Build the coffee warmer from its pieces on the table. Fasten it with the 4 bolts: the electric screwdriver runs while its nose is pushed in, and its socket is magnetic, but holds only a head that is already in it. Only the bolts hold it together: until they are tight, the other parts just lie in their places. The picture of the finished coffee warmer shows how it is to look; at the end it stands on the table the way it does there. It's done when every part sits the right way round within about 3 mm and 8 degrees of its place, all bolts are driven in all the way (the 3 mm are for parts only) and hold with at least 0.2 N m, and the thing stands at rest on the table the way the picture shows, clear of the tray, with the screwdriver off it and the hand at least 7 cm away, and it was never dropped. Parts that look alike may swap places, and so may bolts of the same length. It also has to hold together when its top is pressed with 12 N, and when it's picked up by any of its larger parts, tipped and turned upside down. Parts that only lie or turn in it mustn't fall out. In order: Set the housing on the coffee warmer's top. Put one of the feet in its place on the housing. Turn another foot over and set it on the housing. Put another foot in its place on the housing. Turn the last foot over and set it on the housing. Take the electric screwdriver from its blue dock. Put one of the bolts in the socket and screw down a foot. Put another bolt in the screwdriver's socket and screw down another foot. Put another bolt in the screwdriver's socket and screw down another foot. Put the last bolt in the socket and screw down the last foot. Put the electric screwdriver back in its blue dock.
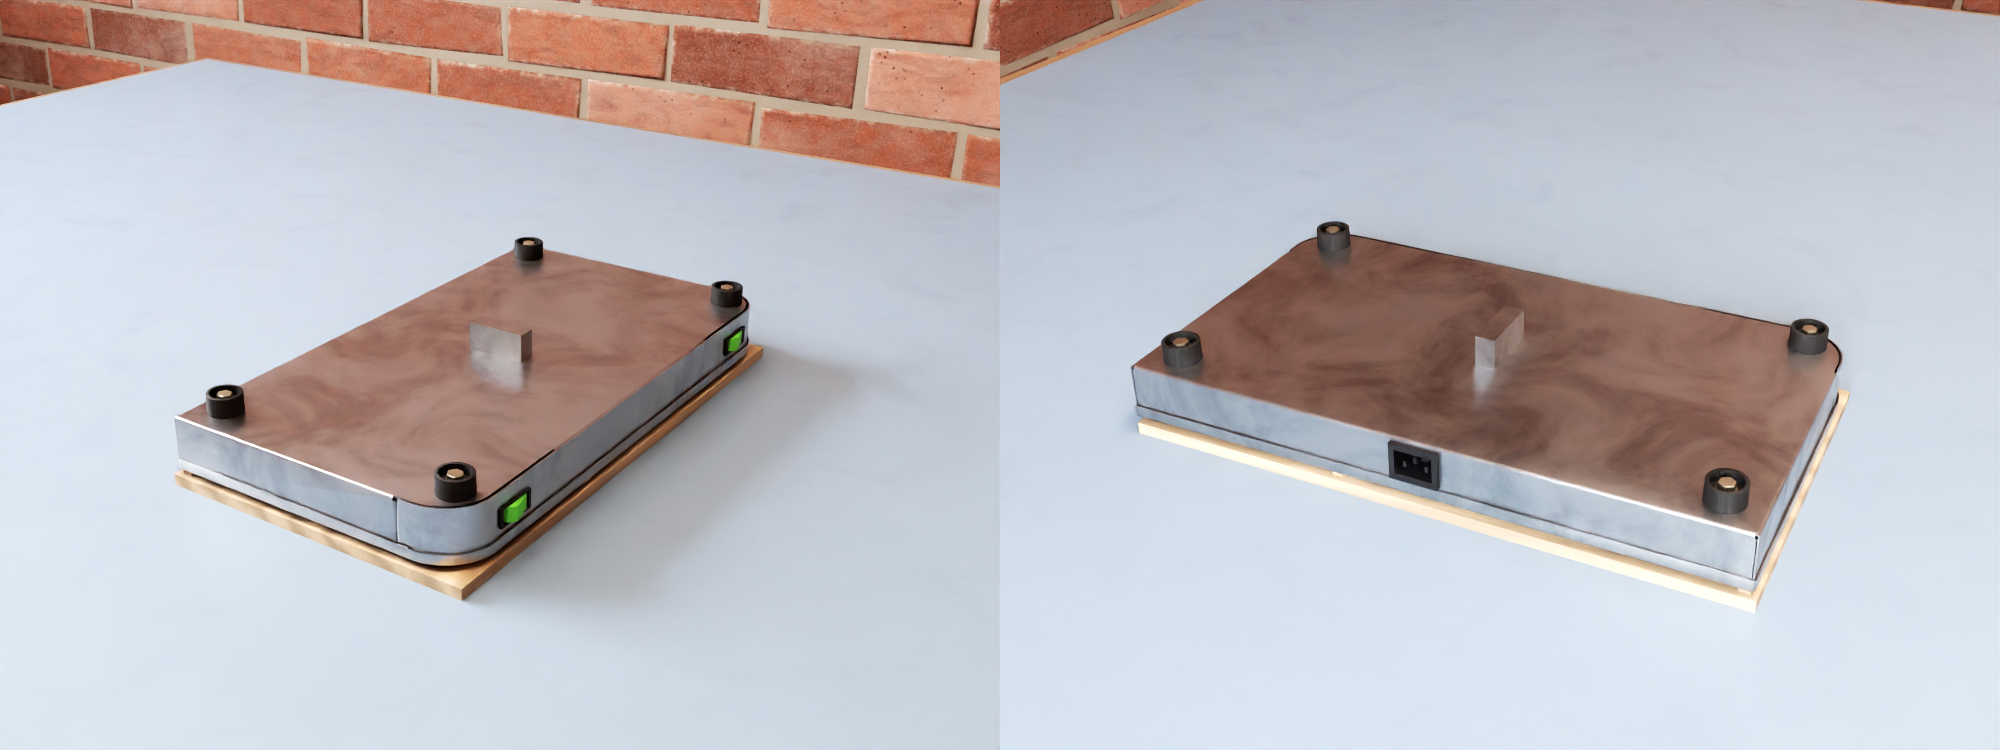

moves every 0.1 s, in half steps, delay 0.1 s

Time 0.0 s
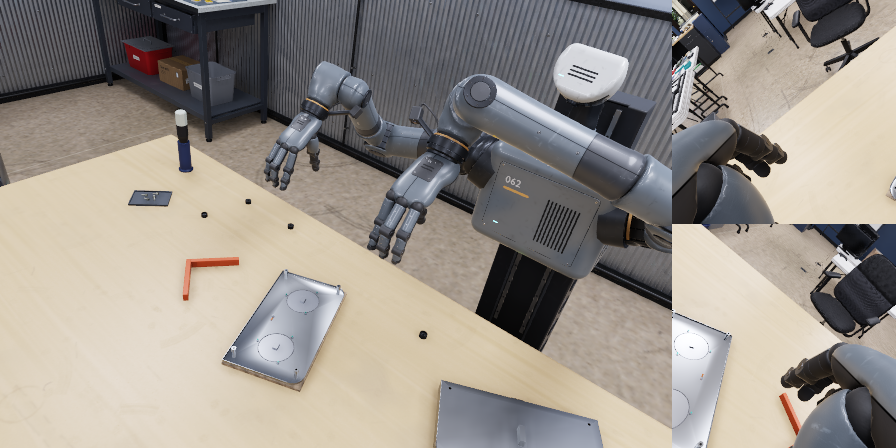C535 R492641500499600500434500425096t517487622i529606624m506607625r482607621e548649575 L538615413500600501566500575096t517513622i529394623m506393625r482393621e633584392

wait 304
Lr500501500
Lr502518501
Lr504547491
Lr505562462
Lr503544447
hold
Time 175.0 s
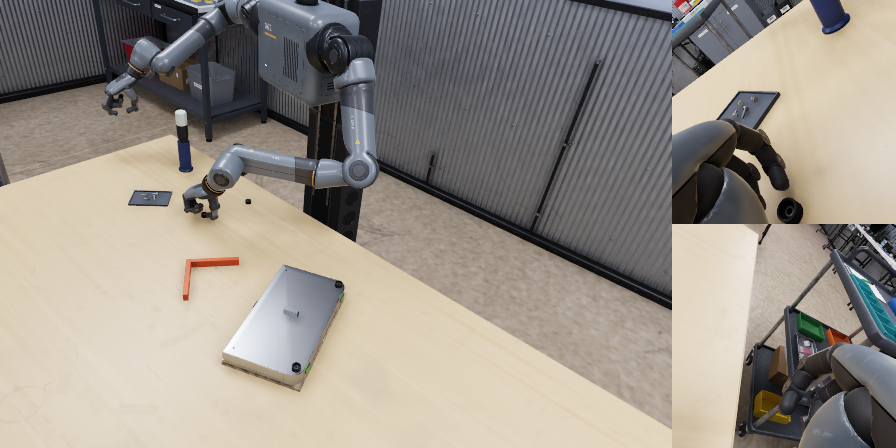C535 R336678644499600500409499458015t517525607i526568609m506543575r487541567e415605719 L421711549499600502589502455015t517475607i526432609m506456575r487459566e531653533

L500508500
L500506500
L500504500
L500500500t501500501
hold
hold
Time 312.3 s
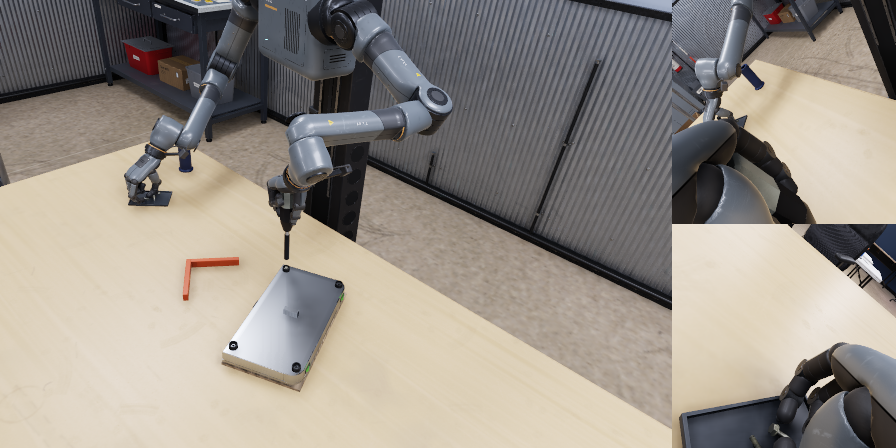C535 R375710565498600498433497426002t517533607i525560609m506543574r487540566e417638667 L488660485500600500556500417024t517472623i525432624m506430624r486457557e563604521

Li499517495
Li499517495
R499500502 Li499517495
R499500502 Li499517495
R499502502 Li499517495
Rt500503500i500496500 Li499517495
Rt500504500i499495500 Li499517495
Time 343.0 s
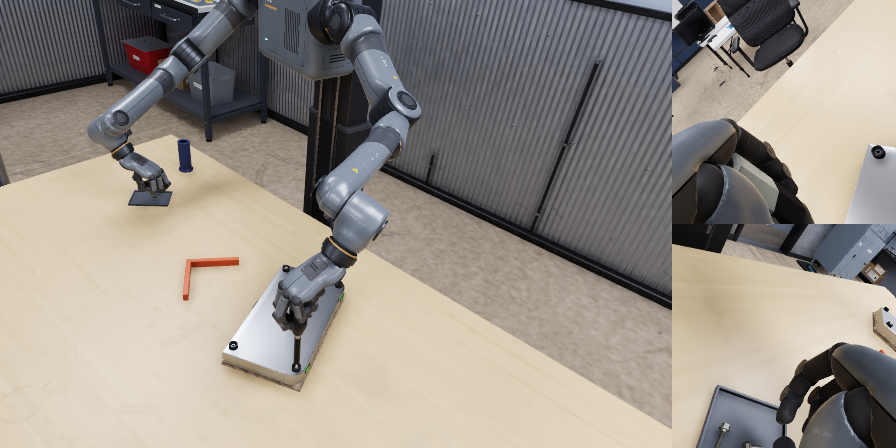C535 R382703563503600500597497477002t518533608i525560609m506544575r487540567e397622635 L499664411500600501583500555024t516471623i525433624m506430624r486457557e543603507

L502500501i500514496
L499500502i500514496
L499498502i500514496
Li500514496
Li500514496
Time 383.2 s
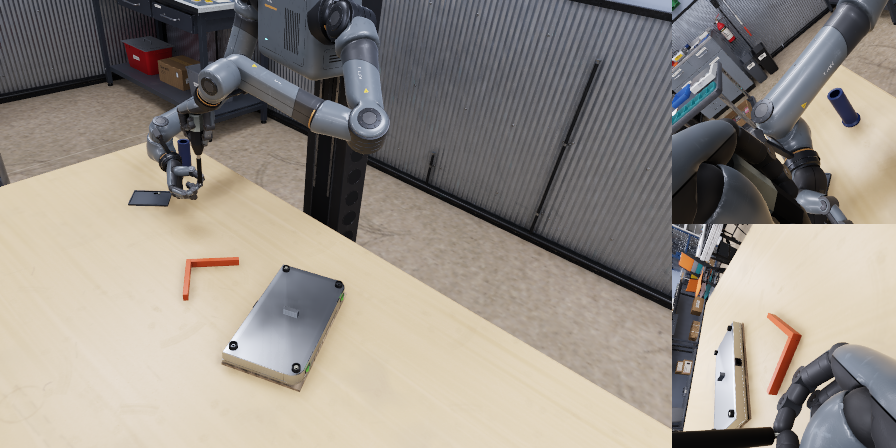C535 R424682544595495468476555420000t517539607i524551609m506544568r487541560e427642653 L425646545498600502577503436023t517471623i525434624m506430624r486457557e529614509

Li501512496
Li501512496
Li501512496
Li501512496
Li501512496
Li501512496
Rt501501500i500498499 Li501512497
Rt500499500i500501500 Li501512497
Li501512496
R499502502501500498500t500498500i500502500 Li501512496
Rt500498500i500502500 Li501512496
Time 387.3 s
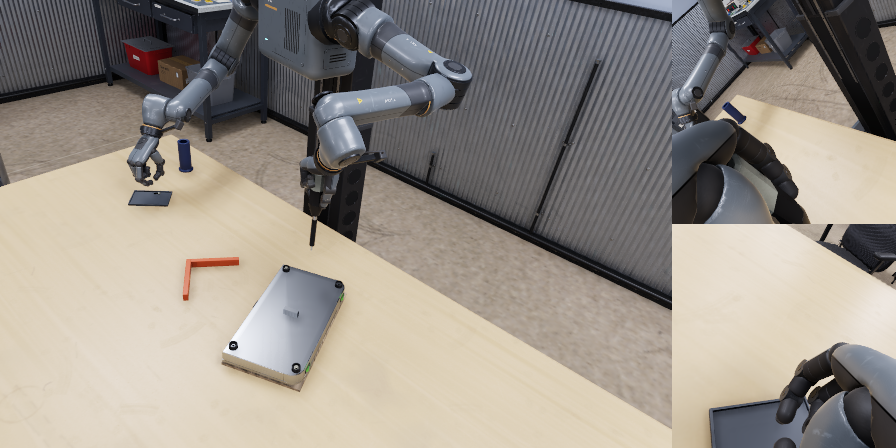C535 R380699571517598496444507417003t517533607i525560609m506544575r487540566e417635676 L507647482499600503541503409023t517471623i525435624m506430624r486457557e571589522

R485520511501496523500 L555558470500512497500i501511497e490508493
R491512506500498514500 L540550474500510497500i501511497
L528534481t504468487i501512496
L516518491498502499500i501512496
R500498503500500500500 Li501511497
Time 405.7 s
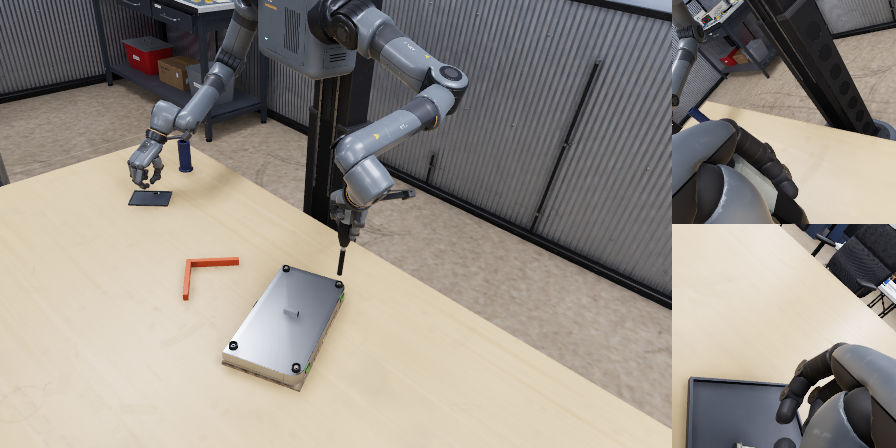C535 R376703574499600497447496415003t517533607i525560609m506544575r487540566e421636677 L523660474501600503533503405023t517471623i525434624m506429624r486457557e570592521

Li501511497
Li501511497
Li501511497
Li501511497
Li501511497
Li501511496
Li501511496
Li501511497
Li501511497
Li501511497
Li501511497
Li501511497
Li501511497
Li501511496
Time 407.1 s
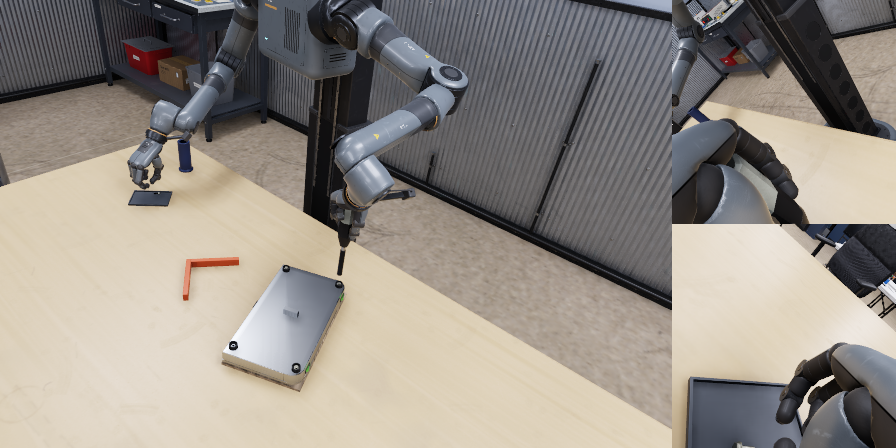C535 R376703574499600497447496415003t517533607i525560609m506544575r487540566e421636677 L523660474501600503533503405023t517471623i525435624m506429624r486457557e570592521

Li501511496
Li501511497
Li501511497m499521491
Li501511497m499521491
Li501511497
Li501511497
Li501511497
Li501511496m499522491
Li501511496
Li501511497
Li501511497m499521491
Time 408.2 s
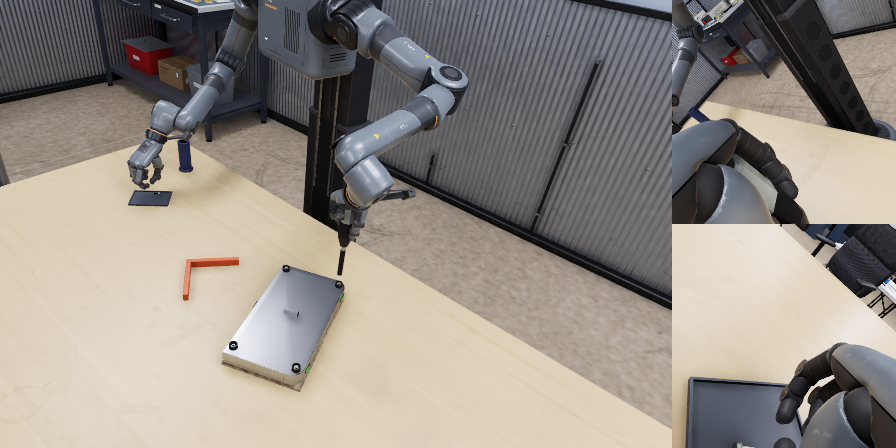C535 R376703574499600497447496415003t517533607i525560609m506544575r487540566e421636677 L523660474501600503533503405023t517471623i525434624m506429624r486457557e570592521

Li501511497m499521491
Li501511497
Li501511497
Li501511497
Li501511497
Li501511497
Li501511497
Li501511497
Li501511496
Li501511496
R502502501500498500500 Li501511497
R504506501500496500500 Li501511497
R507508500500496500500 Li501511497
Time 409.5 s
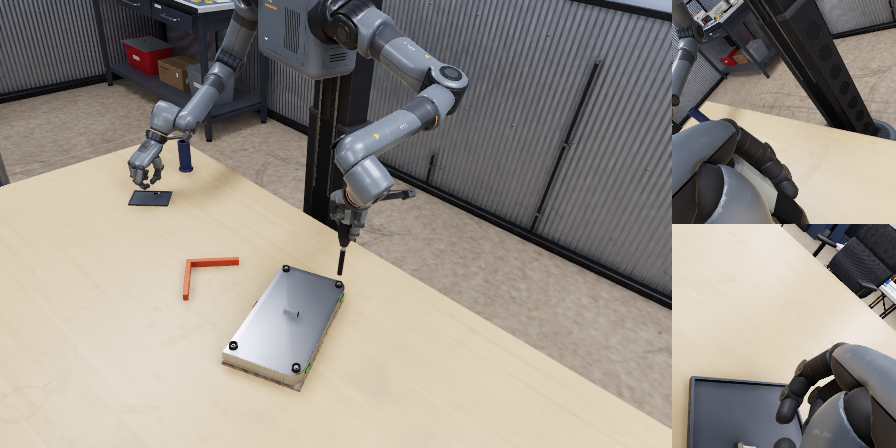C535 R376703574499600497448497415003t517533607i525560609m506544575r487540566e421636677 L523660474501600503533503405023t517471623i525434624m506429624r486457557e570592521

R507510500500496500500 Li501511497
R507510500500494500500 Li501511497
R506508502500494500500 Li501511497
R506508502500494500500 Li501511497
R507508500 Li501511497
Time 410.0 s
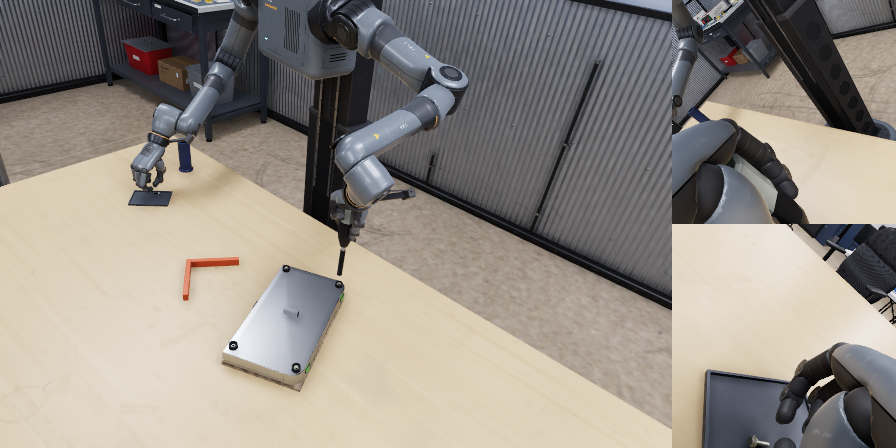C535 R378706574499600497452497413003t517533607i525560609m506544575r487540566e421636677 L523660474501600503533503405023t517471623i525434624m506429624r486457557e570592521

R507508500500496500500 Li501511497
R507510500500496500500 Li501511497
R503510500 Li501511497
R500510500498498499500 Li501511497
R500508500 Li501511497
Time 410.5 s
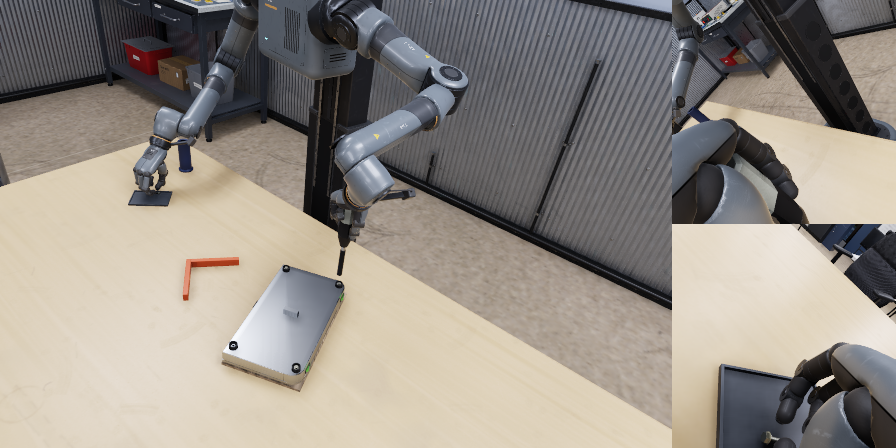C535 R380708574499600497454497411003t517533607i525560609m506544575r487540566e421636677 L523660474501600503533503405023t517471623i525434624m506429624r486457557e570592521

R499508502500500500500 Li501511497
R500510500 Li501511497
R500510500 Li501511496
R500500503 Li501511496
R500498503 Li501511497m499521492
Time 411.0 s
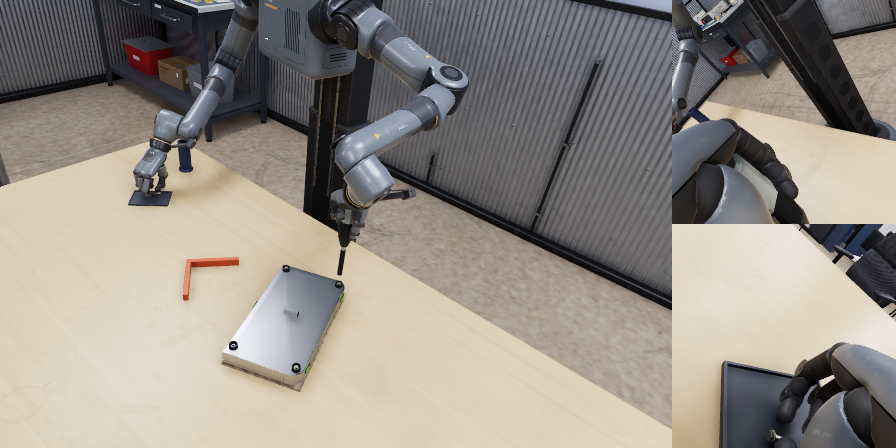C535 R380710573499600497455496411002t517533607i525560609m506544575r487540566e421636676 L523660474501600503533503405023t517471623i525435624m506429624r486457557e570592521

Li501511497m499521492
Li501511497
Rt501500501 Li501511496m499522491
Li501511496m499522491
Ri500498500 Li501511496m499522491
R500502500t500501499i500498499 Li501511497m499522491
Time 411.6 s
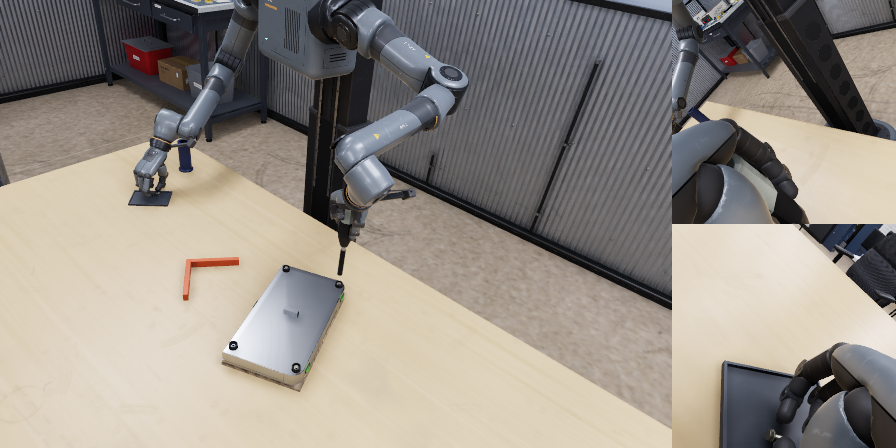C535 R380709574499600497455497411002t518533608i525560609m506544575r487540566e421636676 L523660474501600503533503405023t517471623i525434624m506429624r486457557e570592521

R500504497t500504498i500496498m500500498r500500498 Li501511497m499522491
R499504494t500501500i500499500m500499500r500500501 Li501511497m499522491
R499504494i500501501r500500501 Li501511497m499522491
R500504497m500500501 Li501511497m499522491
R500504497i500501500 Li501511497m499522491
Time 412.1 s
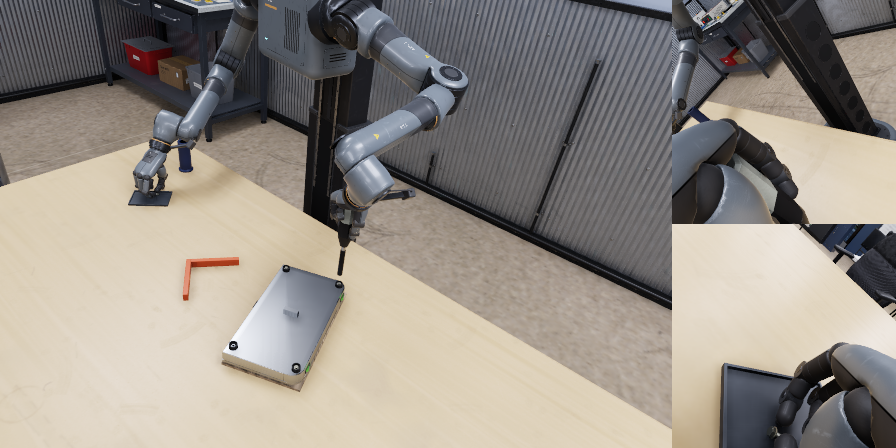C535 R380710572499600497455497411000t518535607i525558609m506543575r487540567e421636675 L523660474501600503533503405023t517471623i525434624m506429624r486457557e570592521

R500506497 Li501511497m499522491
R499506494t499499501 Li501511496m499522491
Li501511496m499522491
Li501511497m499522491
Rt500500501i500499500 Li501511497m499522491
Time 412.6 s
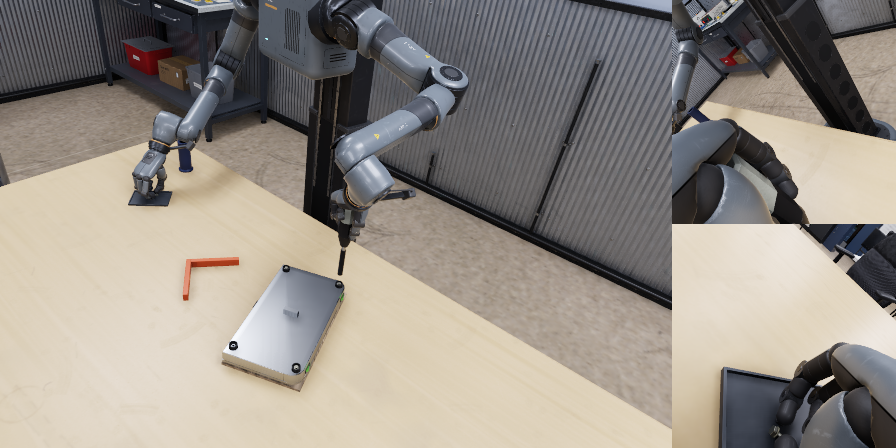C535 R380710571499600497455497411000t517535607i525558609m506544575r487540567e420637674 L523660474501600503533503405023t517471623i525434624m506429624r486457557e570592521

Rt500504501i499495500 Li501511497m499522491
Li501511497m499522491
Rt500504500i499495500 Li501511497m499522491
Rt500504500i500496500 Li501511497m499522491
Rt500499500i500499500 Li501511497m499522491
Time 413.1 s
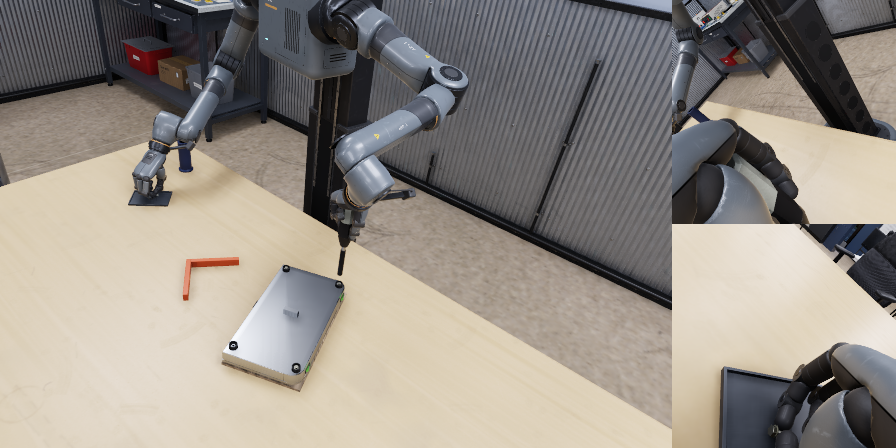C535 R380710571499600497455497411000t517539608i524553609m506544575r487540567e420637674 L523660474501600503533503405023t517471623i525434624m506429624r486457557e570592521

Rt501501499i500498498m500500499r500500499 Li501511496m499522491
Rt501502498i500497497m500500497r500500497 Li501511496m499522491
Ri500497498 Li501511497m499522491
R502496501t501503499m500500497r500500497 Li501511497m499522491
R502488501m500500497r500500497 Li501511497m499522491
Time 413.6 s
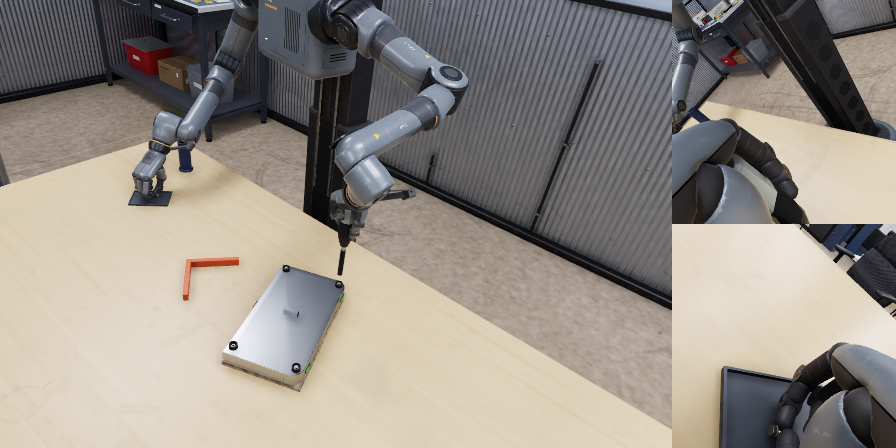C535 R380711571499600497455497411000t517539606i524552609m506544573r487540564e420637674 L523660474501600503533503405023t517471623i525434624m506429624r486457557e570592521

R500478500i500497498m500500497 Li501511497m499522491
R500474500m500500497r500501498 Li501511497m499522491
R500472500 Li501511497m499522491
R499472502 Li501511497m499522491
R499480502 Li501511497m499522491
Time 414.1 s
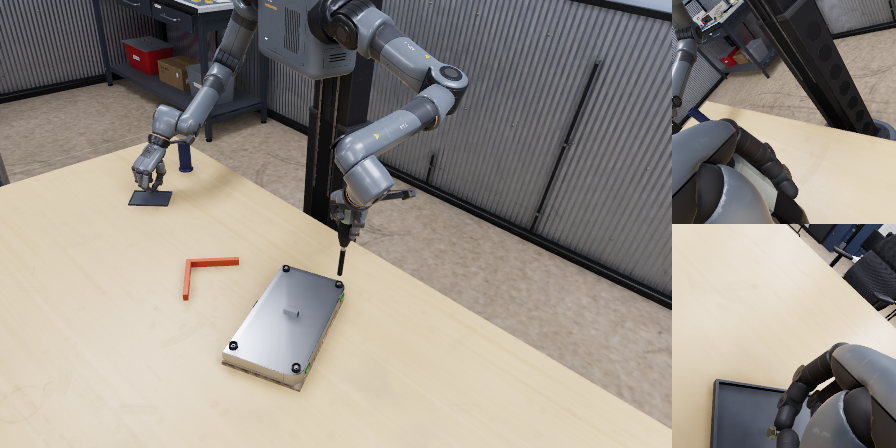C535 R380705571499600497455496411000t517540607i524552609m506544568r487541561e420636676 L523660474501600503533503405023t517471623i525434624m506429624r486457557e570592521

Li501511496m499522491
Li501511496m499522491
R500500500i500496498 Li501511497m499522491
Li501511497m499522491
Li501511497m499522491
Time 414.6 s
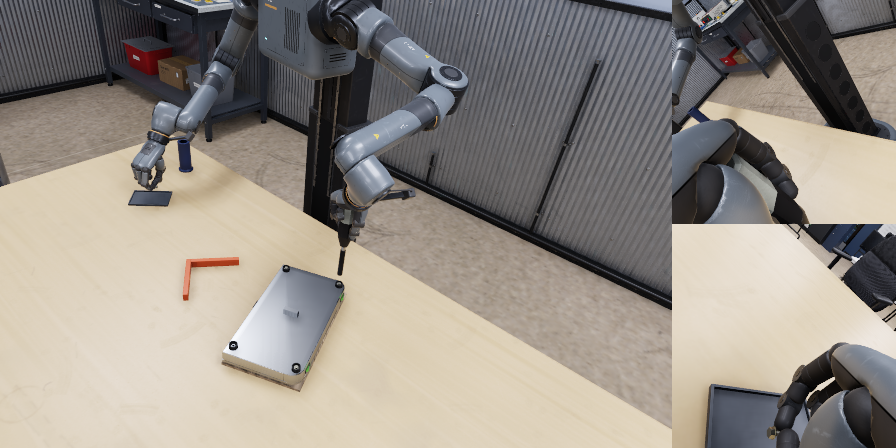C535 R380703571499600497455497411000t517540607i524552609m506544568r487541561e419635677 L523660474501600503533503405023t517471623i525434624m506429624r486457557e570592521

Li501511497m499522491
Li501511497m499522491
Li501511497m499522491
Li501511497m499522491
Li501511497m499522491
Li501511496m499522491
Li501511496m499522491
Li501511497m499522491
Li501511497m499522491
Li501511497m499522491
Li501511497m499522491
Li501511497m499522491
Li501511497m499522491
Li501511497m499522491
Li501511497m499522491
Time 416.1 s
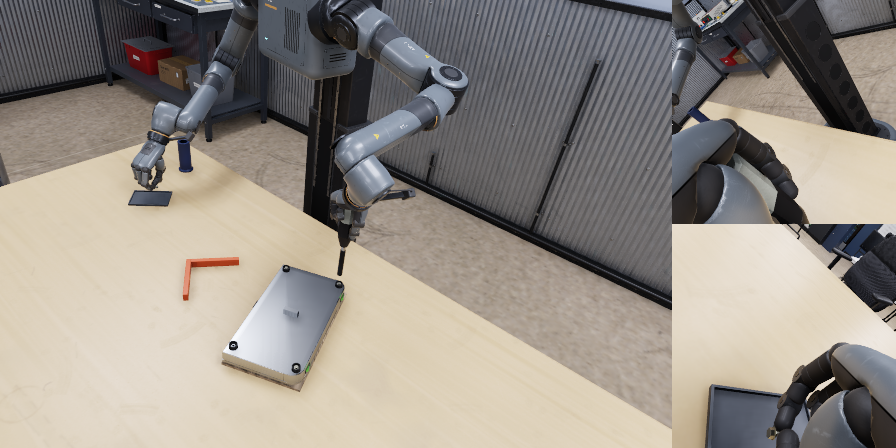C535 R380703571499600497455497411000t517539607i524552609m506544568r487541561e419635677 L523660474501600503533503405023t517471623i525434624m506429624r486457557e570592521

Li501511497m499522491
Li501511496m499522491
Li501511496m499522491
Li501511497m499522491
Li501511497m499522491
Li501511497m499522491
Rt500502500 Li501511497m499522491
Li501511497m499522491
Li501511497m499522491
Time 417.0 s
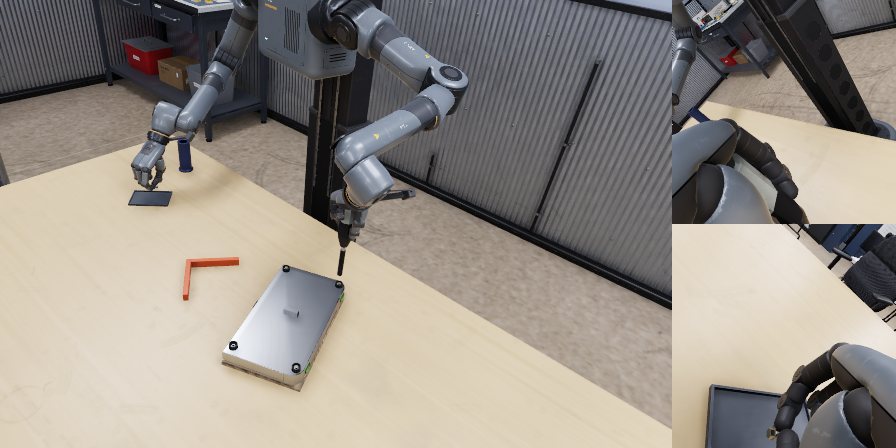C535 R380703571499600497455497411000t517539607i524552609m506544568r487541561e419635677 L523660474501600503533503405023t517471623i525434624m506429624r486457557e570592521

Ri500496497 Li501511497m499522491
Li501511497m499522491
Li501511497m499522491
Li501511496m499522491
Li501511496m499522491
Li501511497m499522491
Li501511497m499522491
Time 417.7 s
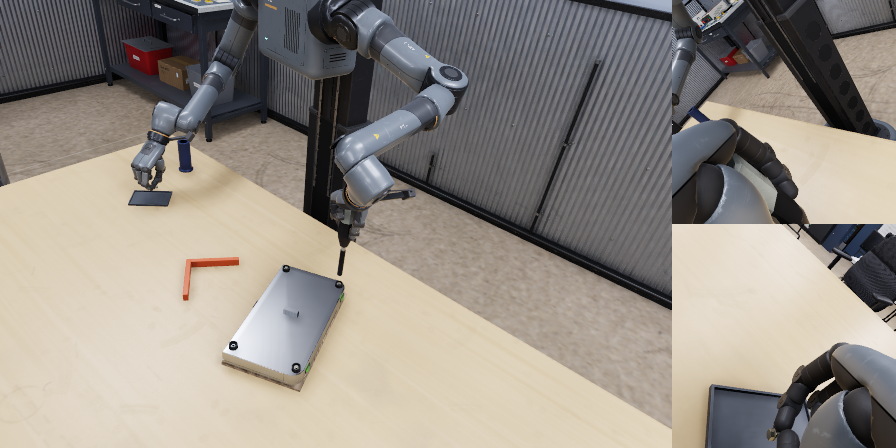C535 R380703571499600497455497411000t517540607i524552609m506544568r487541561e419635677 L523660474501600503533503405023t517471623i525434624m506429624r486457557e570592521

Li501511497m499522491
Li501511497m499522491
Li501511497m499522491
Li501511497m499522491
Li501511497m499522491
R501496498 L498494503i501511497m499522491
R506486492502502494500 L488480506i501511497m499522491e503478495
R510478482502504487500 L476462513i501511496m499522491e506460492
R511474478503508478500 L461442521i501511496m499522491
R512474479505510469500 L449430528i501511497m499522491
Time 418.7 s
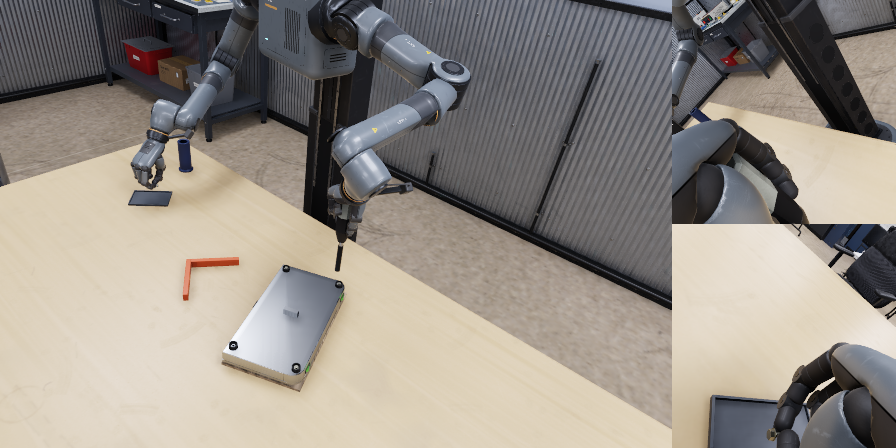C535 R381700569503600498453499412000t517540607i524552609m506544568r487541561e418635675 L520656476501600503533503405023t517471623i525434624m506429624r486457557e570587520

R511476481507512466500 L445422530i501511497m499522491e502472497
R511476481507512466500 L445420530i501511497m499522491
R512476479504512466500 L443422529i501511497m499522491
R514478480504512466500 L439426528502498501500i501511497m499522491
R515480479502510465500 L430436527502496501500i501511497m499522491e482476477
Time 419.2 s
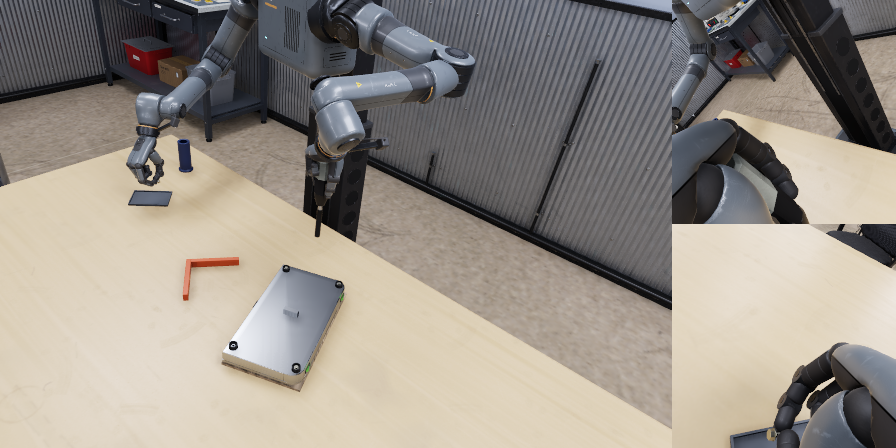C535 R385694564533594500447519417000t517540607i524552609m506544568r487541561e412634668 L506637483501600503532502405022t517471623i525435624m506429624r486457557e571581519

R515482479502510465500t501502500 L420450524500492500500i501511497m499522491
R515482479500512466500 L410468520500488500500i501511497m499522491
R516484477500512466500 L404482518502486501500i501511497m499522491
R518486474498510464500i500495497 L402494522502484501500i501511497m499522491e455508466
R520486475498510464500 L401498526499484502500i501511497m499522491
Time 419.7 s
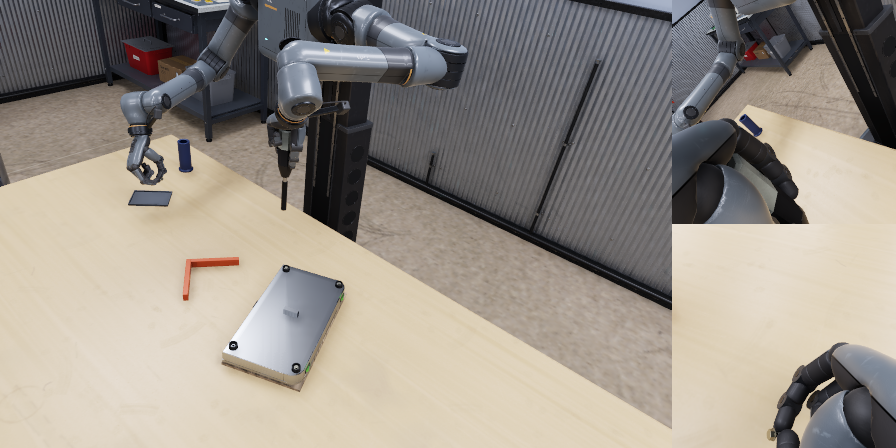C535 R391688558561579496447537423000t517540607i524552609m506544568r487541561e410635661 L484626489502600503540502408022t517471623i525435624m506429624r486457557e563575511

R520486475497510466500 L403500530499484502500i501511496m499522491
R520488475497510466500 L405500534499484502500i501511496m499522491
R520486475495512465500 L405498541500484503500i501511497m499522491
R521486473494512467500 L407498545500484503500i501510497m499522491
R521486473496510468500 L411498550499484502500i501510497m499522491
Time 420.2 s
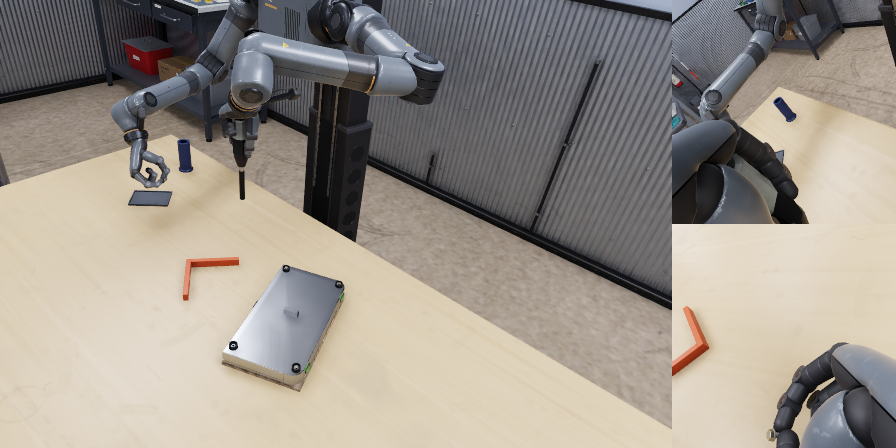C535 R396685551581558489454550426000t517540607i524552609m506544568r487541561e411635653 L461626497503600503551502414022t517471623i525435624m506429624r486457557e550582504

R520486475497510466500 L413498554499482502500i501511497m499522491
R522486476495512465500 L415498558500482503500i501511497m499522491
R523486474495512465500 L419498560502484501500i501511497m499522491
R524488473497510466500 L421498564500484500500i501511497m499522491
R524486473497510466500 L421500567499484502500i501511497m499522491
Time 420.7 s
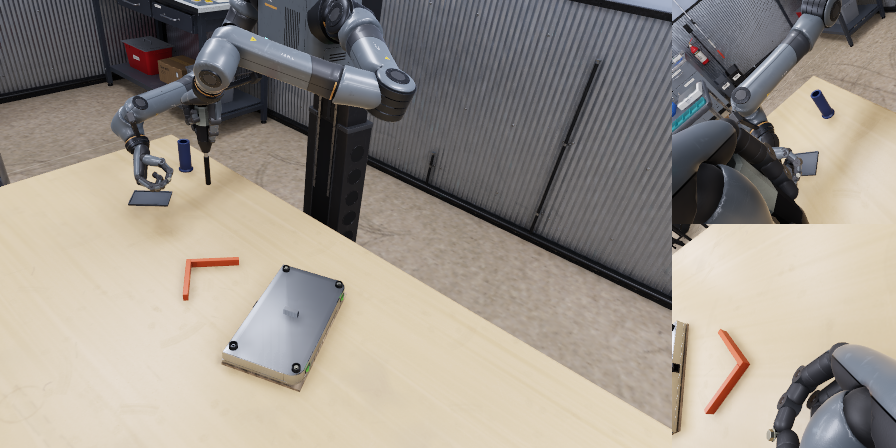C535 R403679543594526477465561429000t517540607i524552609m506544568r487541561e414636647 L436626512503600505565501424022t517471623i525435624m506429624r486457557e535590500

R524486473497512466500 L423500568500484503500i501511497m499522491
R522486472496510471500e504502488 L427502569500486503500i501511497m499522491
R520486475497506480500e492498494 L432510562499488502500i501511496m499522491
R515486482500504490500 L437520551499492502500i501511496m499522491
R510492490 L454522534i501510497m499522491
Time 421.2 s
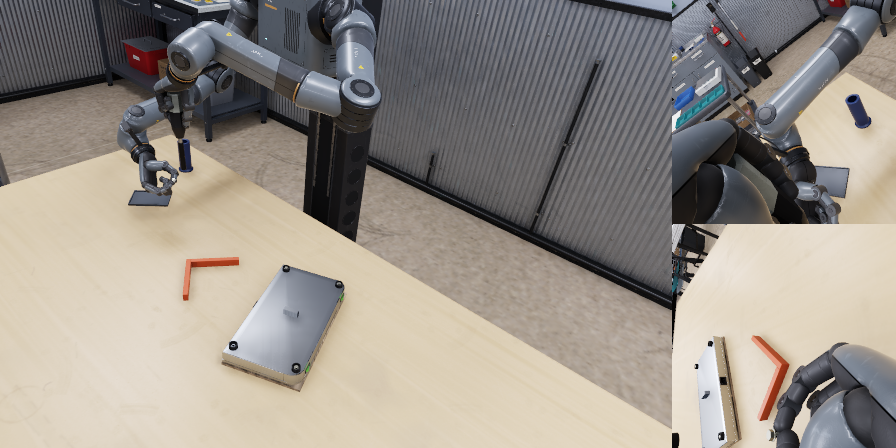C535 R409675535595500469477567429000t517540607i524552609m506544568r487541561e416637642 L419626528503600505574501433022t517471623i525435624m506429624r486457557e518597499

R505498496 L473520518500498503500i501510497m499522491
L488510506i501510497m499522491
Li501510497m499522491
Li501510497m499522491
Li501510497m499522491
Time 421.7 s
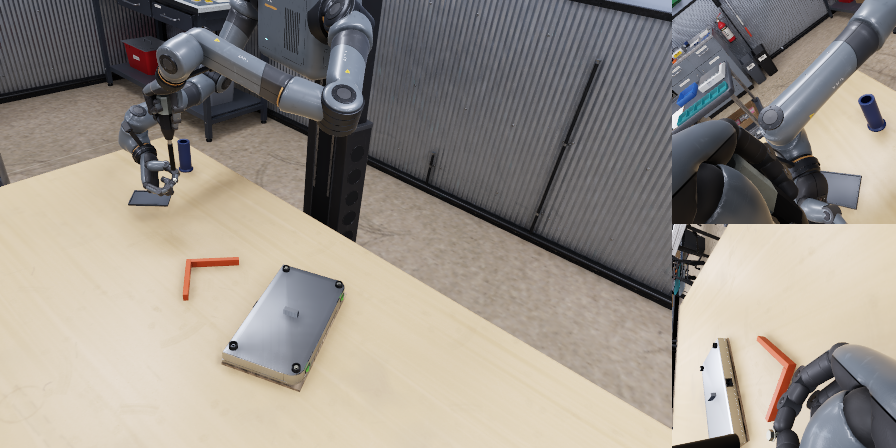C535 R410674533595498467477567430000t517540607i524552609m506544568r487541561e416637642 L410631534503600505576501435022t517470623i525435624m506429624r486457557e512600500

Li501510497m499522491
Li501510497m499522491
Li501510497m499522491
Li501510497m499522491
Li501510497m499522491
Li501510497m499522491
Li501510497m499522491
Li501510497m499522491
Li501510497m499522491
Li501510497m499522491
Li501510497m499522491
Li501510497m499522491
Li501510497m499522491
Li501510497m499522491
Li501510497m499522491
Li501510497m499522491
Rt502502499 Li501510497m499522491
Li501510497m499522491
Li501510497m499522491
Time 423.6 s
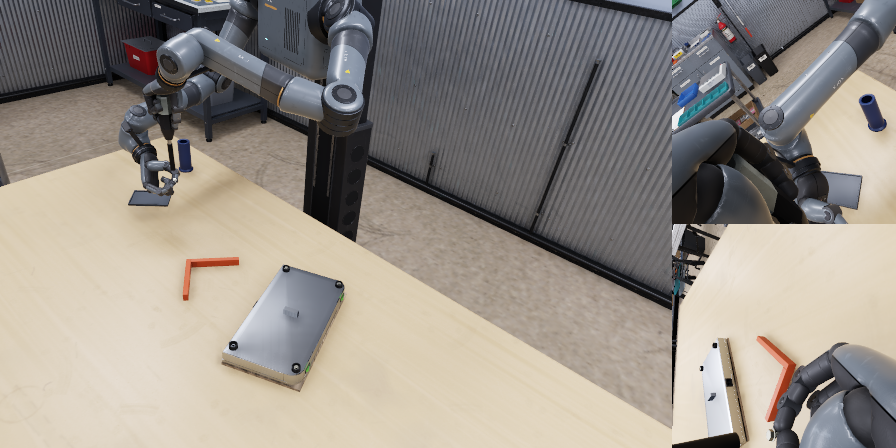C535 R410674533595498468477567430000t517539607i524552609m506544568r487541561e416637642 L410631534502600505576501435022t517470623i525435624m506429624r486457557e512600500

Li501510497m499522491
Li501510497m499522491
Li501510497m499522491
Li501510497m499522491
Li501510497m499522491
Li501510497m499522491
Li501510497m499522491
Li501510497m499522491
Li501510497m499522491
Rt501503499 Li501510497m499522491
Li501510497m499522491
Li501510497m499522491
Li501510497m499522491
Li501510497m499522491
Li501510497m499522491
Li501510497m499522491
Li501510497m499522491
Li501510497m499522491
Li501510497m499522491
Li501510497m499522491
Li501510497m499522491
Li501510497m499522491
Li501510497m499522491
Li501510497m499522491
Li501510497m499522491
Li501510497m499522491
R502496501501500498500 L502502501500506500500i501510497m499522491
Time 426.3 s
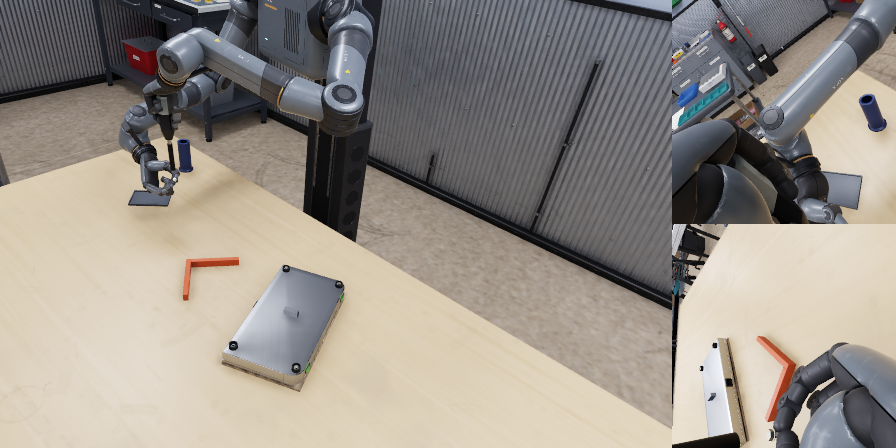C535 R410674533595498468477567430000t517539607i524551609m506544568r487541561e416637642 L410631534502600505576501435022t517470623i525435624m506429624r486457557e512600500

R502494501504500498500 L503510502500512500500i501510497m499522491
R500494503507500497500 L503512502499512502500i501510497m499522491
R500492503508500499500 L503508500500510500500i501510497m499522491
R502492501507500497500 L502506501i501510497m499522491
R502494501506500499500 L500504500i501510497m499522491
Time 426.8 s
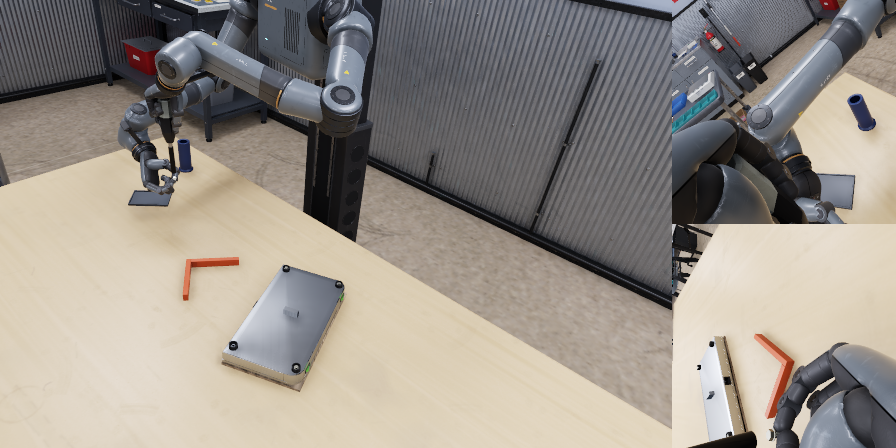C535 R410673534594498467478571433000t517539607i524551609m506544568r487541561e416637643 L411634534503600505570502429022t517470623i525435624m506429624r486457557e511600500

R500494500 Li501510497m499522491
Li501510497m499522491
R500498500500500500500 L502498501i501510497m499522491
Li501510497m499522491
Li501510497m499522491
Li501510497m499522491
L500500503i501510497m499522491
L500502503i501510497m499522491
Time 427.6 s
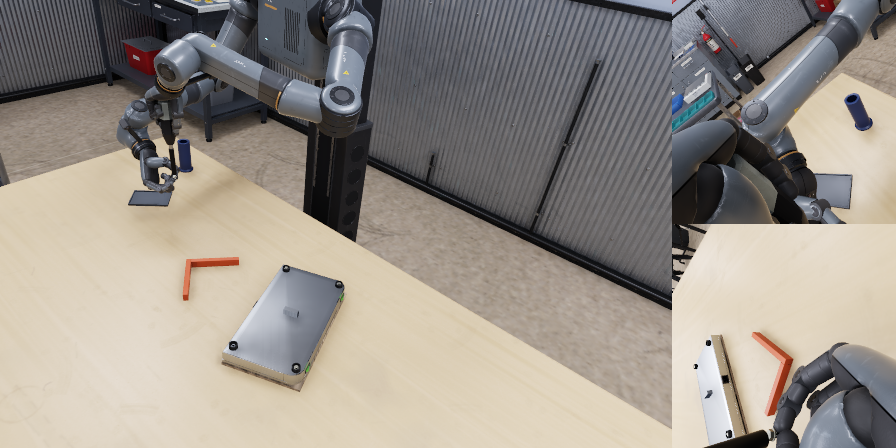C535 R410672534594498467479573435000t517539607i524551609m506544568r487541561e415637643 L411635534503600505570502429022t517470623i525435624m506429624r486457557e511601501

L502504501i501510497m499522491
Li501510497m499522491
L500500500i501510497m499522491
L498500499i501510497m499522491
L500500497i501510497m499522491
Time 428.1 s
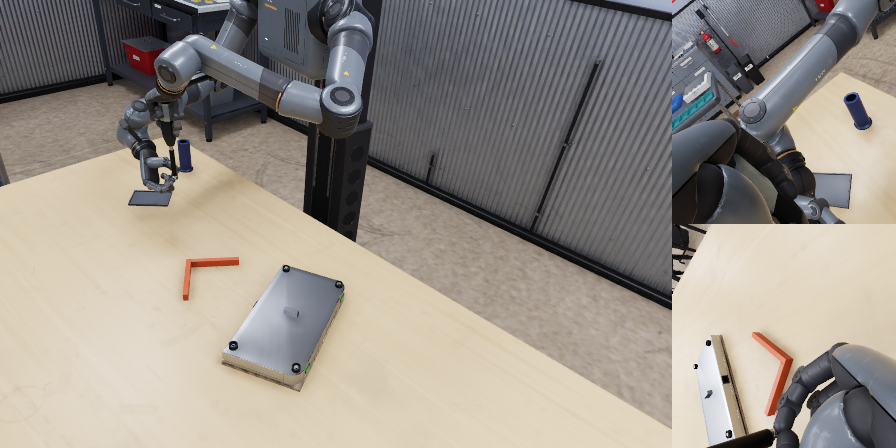C535 R410672534594498467479573435000t517539607i524551609m506544568r487541561e415637643 L411636534503600505570502429022t517470623i525435624m506429624r486457557e511601501

Li501510497m499522491
L501498498i501510497m499522491
Li501510497m499522491
R500500500492500501500 Li501510497m499522491
R500500500485500504500 L500498500i501510497m499522491
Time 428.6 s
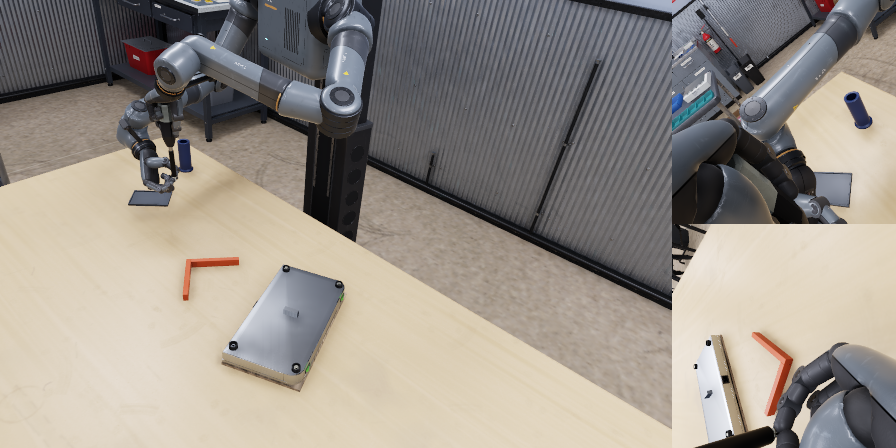C535 R410672534594498467479573435000t517539607i524551609m506544568r487541561e415637643 L410636534503600505570502429022t517470623i525435624m506429624r486457557e511601501

R501500498482500505500 Li501510497m499522491
R501500498482500505500 Li501510497m499522491
R500500497482500505500e499498502 L500500503i501510497m499522491
R500498497484500506500 Li501510497m499522491
R498498499484500506500e493496503 Li501510497m499522491
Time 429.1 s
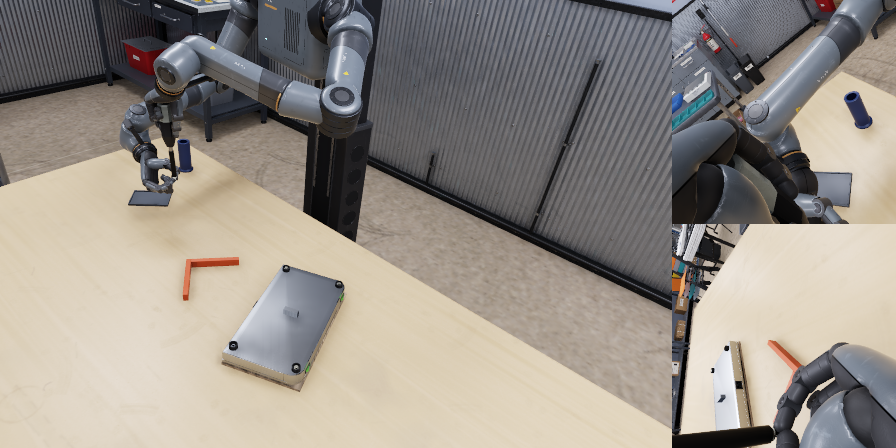C535 R410672533595497468476561424000t517539607i524551609m506544568r487541561e416637643 L410636534503600505570502429022t517470623i525435624m506429624r486457557e511601501

R500500500488500504500 L500498503i501510497m499522491
L502494501i501510497m499522491
R502500501500500500500 L502492501i501510497m499522491
Li501510497m499522491
Li501510497m499522491
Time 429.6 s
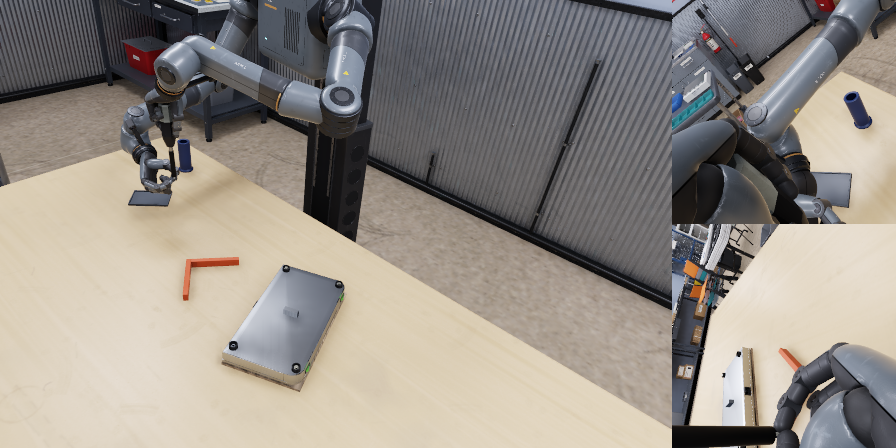C535 R410671533595497468475554419000t517539607i524551609m506544568r487541561e416637643 L411636534503600505570501429022t517470623i525435624m506429624r486457557e511601501

Li501510497m499522491
Li501510497m499522491
Li501510497m499522491
Li501510497m499522491
Li501510497m499522491
Li501510497m499522491
Rt501502499i500497497 Li501510497m499522491
Rt500501500i500499499 Li501510497m499522491
Rt500499500i500501500 Li501510497m499522491
Rt500498500i500501500 Li501510497m499522491
Rt500497500i500502500 Li501510497m499522491
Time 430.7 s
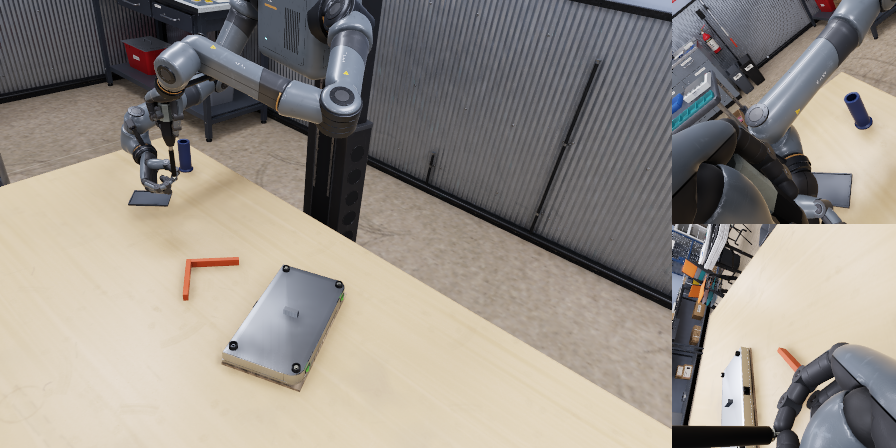C535 R410672533595497468475554420000t517539607i524552609m506544568r487541561e416637643 L410636534503600505570502429022t517470623i525435624m506429624r486457557e511601501

Rt500497500i500503500 Li501510497m499522491
Rt500494500i501508500m500500502r500500502 Li501510497m499522491
Rm500500504r500499504 Li501510497m499522491
Rm500500505r500499504 Li501510497m499522491
Rm500500504r500499503 Li501510497m499522491
